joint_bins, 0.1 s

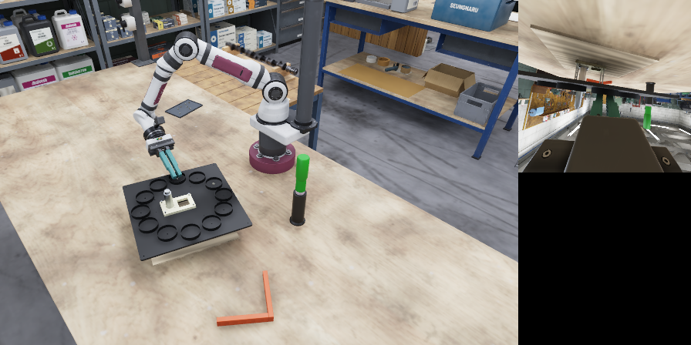R joints 38 56 94 23 98 -8, 372 -46 103, 13 90 -42, -99 12 -5, 6. Camera 798 796 810, -54 -58 -61, -74 67 1

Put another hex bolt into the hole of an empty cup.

128 129 128 128 128 128 17
